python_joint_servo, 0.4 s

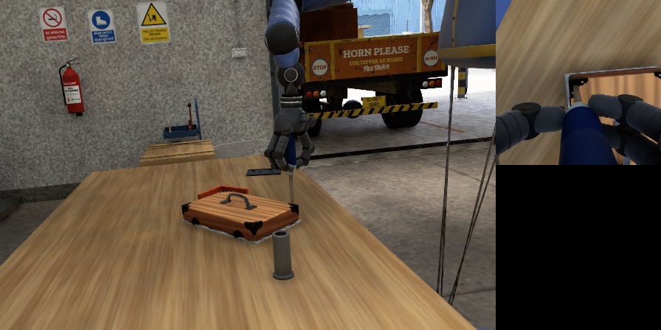R joints 83 10 -111 103 -69 -15 135, 621 107 923, 5 2 -100, 69 72 5, 20, tips 0 -22 157, 15 18 160, -15 22 160. Torso joints 904. Base. Camera 542 1303 1222, 16 -96 -23, -99 -15 -8
arm.servo_j([1.453, 0.177, -1.929, 1.796, -1.204, -0.255, 2.362])
arm.gripper.move(0.020)
arm.move_thumb(0.000, -0.022, 0.157)
arm.move_index(0.015, 0.018, 0.160)
arm.move_middle(-0.015, 0.022, 0.160)
torso.move(0.904)
base.move(0.000, 0.000, 0.000)

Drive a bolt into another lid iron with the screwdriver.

arm.servo_j([1.453, 0.176, -1.928, 1.791, -1.204, -0.254, 2.359])
arm.gripper.move(0.005)
arm.move_thumb(0.000, -0.008, 0.150)
arm.move_index(0.015, 0.009, 0.156)
arm.move_middle(-0.015, 0.006, 0.151)
